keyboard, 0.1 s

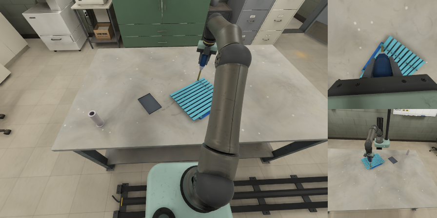R 250 492 710, -1 100 1, 96 1 -28, 34. Base. Camera 670, 0 82 57, 100 0 0

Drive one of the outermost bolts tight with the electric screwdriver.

> x10
